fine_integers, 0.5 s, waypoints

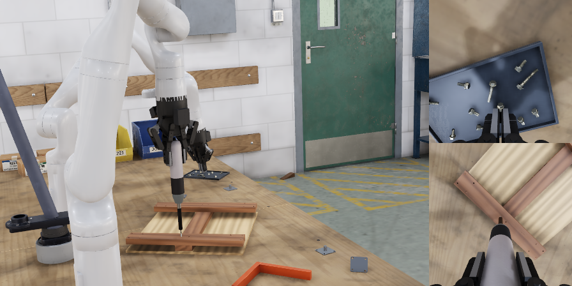R 299 -101 248, 0 0 -100, 97 26 0, 32. L 577 566 35, 15 7 -99, -45 90 -1, 2. Camera -75 -1509 584, 31 93 -21, 94 -33 -5
29875,-10102,24797,-19107,-24917,-54,3217,57672,56586,3467,-6824,28956,474,168

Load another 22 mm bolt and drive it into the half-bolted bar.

29899,-10122,23657,-19101,-24917,-40,2239,53910,50342,8331,-11418,28551,-2196,12
